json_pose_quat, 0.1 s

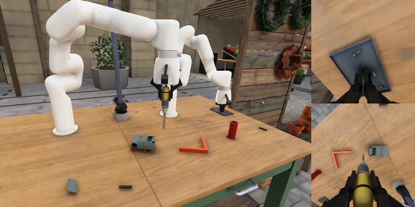R 442 94 279, 0 0 -100, -53 -85 0, 31. L 163 728 29, 1 7 -100, -37 -93 -7, 2. Camera 1054 -230 480, -86 39 -33, 41 91 3
{"right": {"position": [0.442, 0.094, 0.279], "rotation": [0.001, 0.962, -0.273, 0.000], "gripper": 0.031}, "left": {"position": [0.163, 0.728, 0.029], "rotation": [0.035, -0.982, 0.187, 0.002], "gripper": 0.002}}

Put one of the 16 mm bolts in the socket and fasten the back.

{"right": {"position": [0.440, 0.095, 0.279], "gripper": 0.001}, "left": {"position": [0.166, 0.723, 0.049], "rotation": [0.035, -0.976, 0.213, 0.001], "gripper": 0.000}}
